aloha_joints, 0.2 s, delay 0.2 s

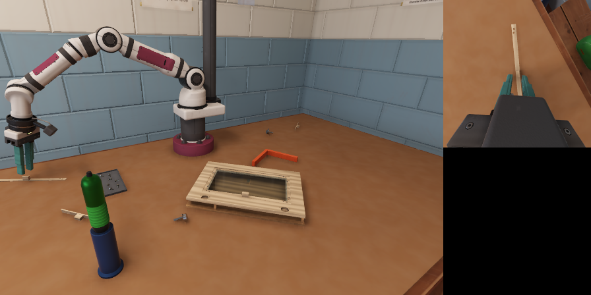R joints 89 59 66 -22 50 32, -22 -568 45, -11 -21 -97, -79 61 -4, 20. Camera 873 -397 426, -78 48 -40, 52 86 2
[1.561, 1.033, 1.152, -0.391, 0.879, 0.556, 0.25]

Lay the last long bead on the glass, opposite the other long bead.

[1.564, 1.081, 1.138, -0.398, 0.816, 0.414, 0.25]
